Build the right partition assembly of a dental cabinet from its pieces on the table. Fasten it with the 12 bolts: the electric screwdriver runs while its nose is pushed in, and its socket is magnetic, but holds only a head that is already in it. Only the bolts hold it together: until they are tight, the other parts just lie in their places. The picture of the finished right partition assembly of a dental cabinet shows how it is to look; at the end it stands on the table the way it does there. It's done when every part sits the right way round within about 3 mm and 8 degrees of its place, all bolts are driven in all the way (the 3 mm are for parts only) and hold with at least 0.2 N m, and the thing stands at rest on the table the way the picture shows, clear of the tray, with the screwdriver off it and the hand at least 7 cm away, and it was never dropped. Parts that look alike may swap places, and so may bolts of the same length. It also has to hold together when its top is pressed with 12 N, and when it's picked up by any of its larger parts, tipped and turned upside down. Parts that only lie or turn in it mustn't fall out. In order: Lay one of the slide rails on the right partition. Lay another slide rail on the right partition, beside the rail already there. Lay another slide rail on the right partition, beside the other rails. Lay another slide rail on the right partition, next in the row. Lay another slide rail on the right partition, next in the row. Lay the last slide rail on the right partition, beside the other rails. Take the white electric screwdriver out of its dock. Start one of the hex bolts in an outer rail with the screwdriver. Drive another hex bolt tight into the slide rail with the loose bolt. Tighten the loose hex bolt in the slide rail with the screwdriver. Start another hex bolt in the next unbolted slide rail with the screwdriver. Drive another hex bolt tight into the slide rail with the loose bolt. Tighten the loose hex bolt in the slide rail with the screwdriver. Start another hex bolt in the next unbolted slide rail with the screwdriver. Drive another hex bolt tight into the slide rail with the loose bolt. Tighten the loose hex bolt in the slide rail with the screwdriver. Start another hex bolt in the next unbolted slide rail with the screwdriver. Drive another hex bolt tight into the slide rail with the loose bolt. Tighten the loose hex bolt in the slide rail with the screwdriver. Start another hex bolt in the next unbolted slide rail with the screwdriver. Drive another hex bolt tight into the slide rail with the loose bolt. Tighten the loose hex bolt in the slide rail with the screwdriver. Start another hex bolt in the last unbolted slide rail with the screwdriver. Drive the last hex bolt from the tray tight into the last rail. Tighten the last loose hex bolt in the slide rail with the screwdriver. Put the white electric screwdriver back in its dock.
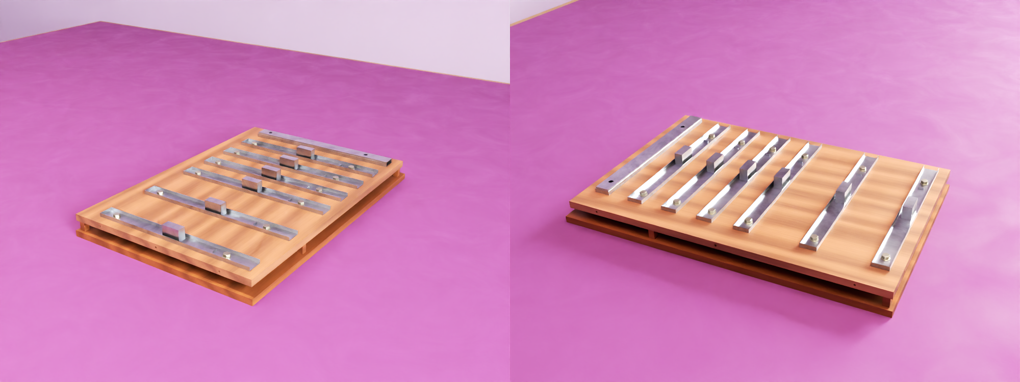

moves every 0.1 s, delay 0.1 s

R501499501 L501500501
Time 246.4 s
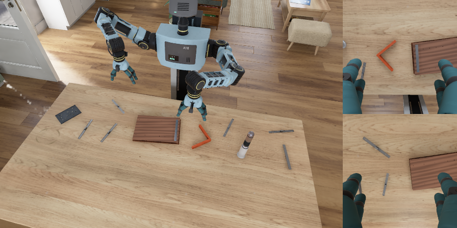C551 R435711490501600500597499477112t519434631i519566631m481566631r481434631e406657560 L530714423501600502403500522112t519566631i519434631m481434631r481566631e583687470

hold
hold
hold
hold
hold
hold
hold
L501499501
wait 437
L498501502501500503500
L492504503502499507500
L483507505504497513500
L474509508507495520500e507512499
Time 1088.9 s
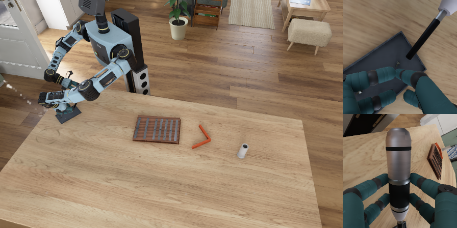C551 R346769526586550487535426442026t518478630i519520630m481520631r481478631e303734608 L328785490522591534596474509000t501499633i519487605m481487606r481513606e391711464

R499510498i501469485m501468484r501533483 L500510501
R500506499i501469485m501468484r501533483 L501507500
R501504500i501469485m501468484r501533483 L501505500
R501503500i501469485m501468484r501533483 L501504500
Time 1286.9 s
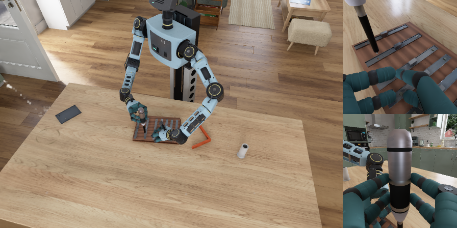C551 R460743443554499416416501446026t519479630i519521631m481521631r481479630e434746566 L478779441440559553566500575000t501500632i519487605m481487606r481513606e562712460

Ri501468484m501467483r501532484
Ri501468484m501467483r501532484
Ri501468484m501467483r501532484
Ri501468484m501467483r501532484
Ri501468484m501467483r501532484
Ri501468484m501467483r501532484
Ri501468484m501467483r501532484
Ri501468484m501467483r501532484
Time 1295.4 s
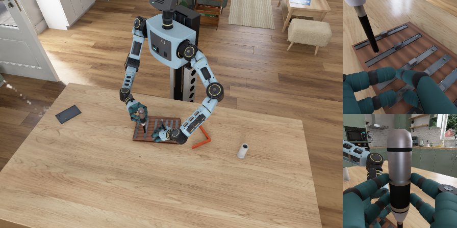C551 R460743443554499416416501446026t519479630i519521631m481521631r481479630e434746566 L478779441440559553566500575000t501500632i519487605m481487606r481513606e562712460

Ri501468484m501467483r501532484
Ri501468484m501467483r501532484
Ri501468484m501467483r501532484
Ri501468484m501467483r501532484
Ri501468484m501467483r501532484
Ri501468484m501467483r501532484
Ri501468484m501467483r501532484
Ri501468484m501467483r501532484
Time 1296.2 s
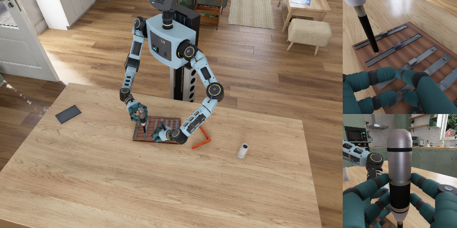C551 R460743443554499416416501446026t519479630i519521631m481521631r481479630e434746566 L478779441440559553566500575000t501500632i519487605m481487606r481513606e562712460

Ri501468484m501467483r501532484
Ri501468484m501467483r501532484
Ri501468484m501467483r501532484
Ri501468484m501467483r501532484
Ri501468484m501467483r501532484
Ri501468484m501467483r501532484
Ri501468484m501467483r501532484
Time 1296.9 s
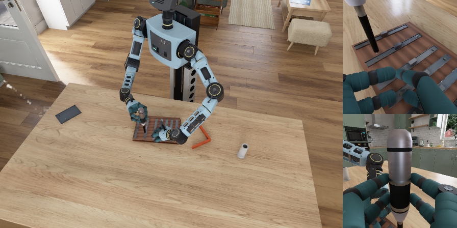C551 R460743443554499416416501446026t519479630i519521631m481521631r481479630e434746566 L478779441440559553566500575000t501500632i519487605m481487606r481513606e562712460

Ri501468484m501467483r501532484
Ri501468484m501467483r501532484
Ri501468484m501467483r501532484
Ri501468484m501467483r501532484
Ri501468484m501467483r501532484
Ri501468484m501467483r501532484
Ri501468484m501467483r501532484
Ri501468484m501467483r501532484
Ri501468484m501467483r501532484
Ri501468484m501467483r501532484
Ri501468484m501467483r501532484
Ri501468484m501467483r501532484
Ri501468484m501467483r501532484
Ri501468484m501467483r501532484
Ri501468484m501467483r501532484
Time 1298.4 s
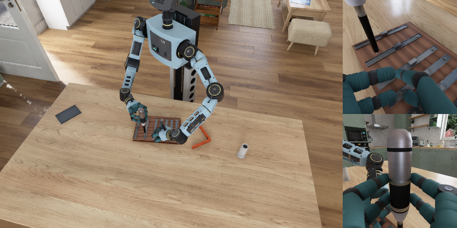C551 R460743443554499416416501446026t519479630i519521631m481521631r481479630e434746566 L478779441440559553566500575000t501500632i519487605m481487606r481513606e562712460

Ri501468484m501467483r501532484
Ri501468484m501467483r501532484
Ri501468484m501467483r501532484
Ri501468484m501467483r501532484
Ri501468484m501467483r501532484
Ri501468484m501467483r501532484
Ri501468484m501467483r501532484
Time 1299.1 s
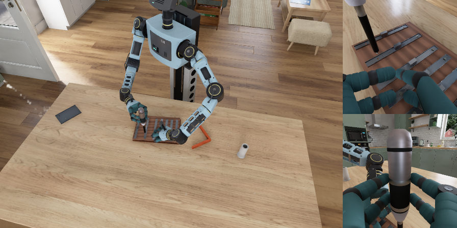C551 R460743443554499416416501446026t519479630i519521631m481521631r481479630e434746566 L478779441440559553566500575000t501500632i519487605m481487606r481513606e562712460

Ri501468484m501467483r501532484
Ri501468484m501467483r501532484
Ri501468484m501467483r501532484
Ri501468484m501467483r501532484
Ri501468484m501467483r501532484
Ri501468484m501467483r501532484
Ri501468484m501467483r501532484
Ri501468484m501467483r501532484
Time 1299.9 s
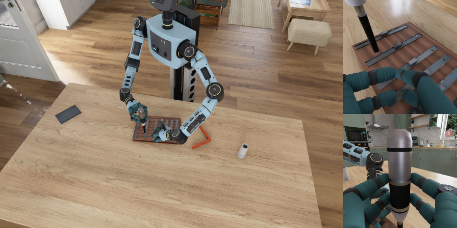C551 R460743443554499416416501446026t519479630i519521631m481521631r481479630e434746566 L478779441440559553566500575000t501500632i519487605m481487606r481513606e562712460

Ri501468484m501467483r501532484
Ri501468484m501467483r501532484
Ri501468484m501467483r501532484
Ri501468484m501467483r501532484
Ri501468484m501467483r501532484
Ri501468484m501467483r501532484
Ri501468484m501467483r501532484
Ri501468484m501467483r501532484
Ri501468484m501467483r501532484
Ri501468484m501467483r501532484
Ri501468484m501467483r501532484
Ri501468484m501467483r501532484
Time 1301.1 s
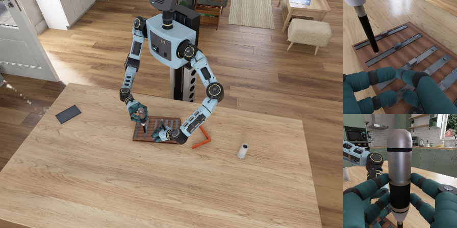C551 R460743443554499416416501446026t519479630i519521631m481521631r481479630e434746566 L478779441440559553566500575000t501500632i519487605m481487606r481513606e562712460

Ri501468484m501467483r501532484
Ri501468484m501467483r501532484
Ri501468484m501467483r501532484
Ri501468484m501467483r501532484
Ri501468484m501467483r501532484
Ri501468484m501467483r501532484
Ri501468484m501467483r501532484
Ri501468484m501467483r501532484
Ri501468484m501467483r501532484
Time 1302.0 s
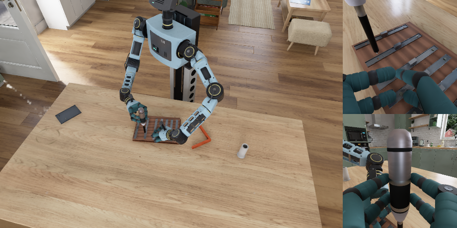C551 R460743443554499416416501446026t519479630i519521631m481521631r481479630e434746566 L478779441440559553566500575000t501500632i519487605m481487606r481513606e562712460

Ri501468484m501467483r501532484
Ri501468484m501467483r501532484
Ri501468484m501467483r501532484
Ri501468484m501467483r501532484
Ri501468484m501467483r501532484
Ri501468484m501467483r501532484
Ri501468484m501467483r501532484
Ri501468484m501467483r501532484
Ri501468484m501467483r501532484
Ri501468484m501467483r501532484
Ri501468484m501467483r501532484
Ri501468484m501467483r501532484
Ri501468484m501467483r501532484
Ri501468484m501467483r501532484
Ri501468484m501467483r501532484
Ri501468484m501467483r501532484
Ri501468484m501467483r501532484
Ri501468484m501467483r501532484
Ri501468484m501467483r501532484
Ri501468484m501467483r501532484
Ri501468484m501467483r501532484
Ri501468484m501467483r501532484
Ri501468484m501467483r501532484
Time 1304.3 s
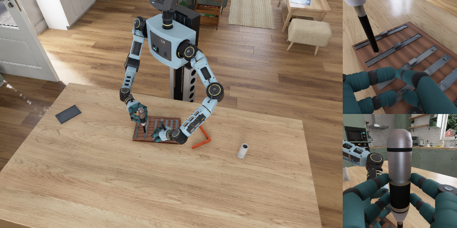C551 R460743443554499416416501446026t519479630i519521631m481521631r481479630e434746566 L478779441440559553566500575000t501500632i519487605m481487606r481513606e562712460

Ri501468484m501467483r501532484
Ri501468484m501467483r501532484
Ri501468484m501467483r501532484
Ri501468484m501467483r501532484
Ri501468484m501467483r501532484
Ri501468484m501467483r501532484
Ri501468484m501467483r501532484
Ri501468484m501467483r501532484
Ri501468484m501467483r501532484
Ri501468484m501467483r501532484
Ri501468484m501467483r501532484
Ri501468484m501467483r501532484
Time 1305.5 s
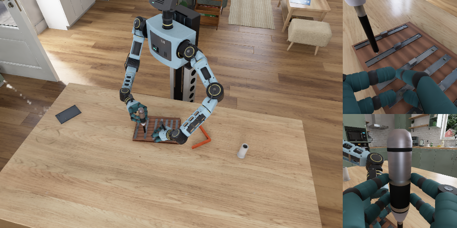C551 R460743443554499416416501446026t519479630i519521631m481521631r481479630e434746566 L478779441440559553566500575000t501500632i519487605m481487606r481513606e562712460

Ri501468484m501467483r501532484
Ri501468484m501467483r501532484
Ri501468484m501467483r501532484
Ri501468484m501467483r501532484
Ri501468484m501467483r501532484
Ri501468484m501467483r501532484
Ri501468484m501467483r501532484
Ri501468484m501467483r501532484
Ri501468484m501467483r501532484
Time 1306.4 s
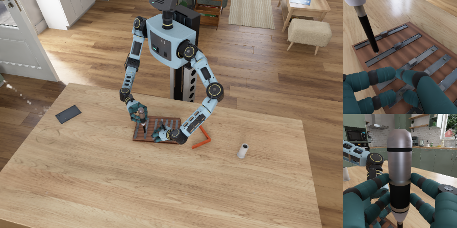C551 R460743443554499416416501446026t519479630i519521631m481521631r481479630e434746566 L478779441440559553566500575000t501500632i519487605m481487606r481513606e562712460

Ri501468484m501467483r501532484
Ri501468484m501467483r501532484
Ri501468484m501467483r501532484
Ri501468484m501467483r501532484
Ri501468484m501467483r501532484
Ri501468484m501467483r501532484
Ri501468484m501467483r501532484
Ri501468484m501467483r501532484
Ri501468484m501467483r501532484
